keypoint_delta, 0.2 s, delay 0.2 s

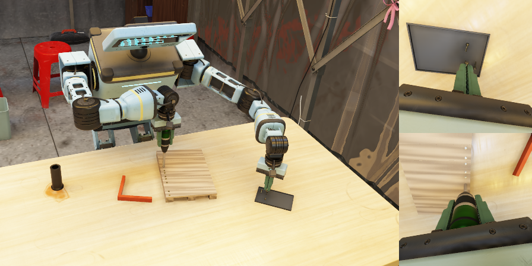R -55 993 1470, 0 100 0, -91 0 -42, 38. L 374 1113 1377, 0 100 0, -92 0 39, 2. Base. Camera 1150, 5 54 84, 100 -9 0

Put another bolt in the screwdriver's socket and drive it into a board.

R500504500466500484534500516 L421492489479496488465498482 B500500500
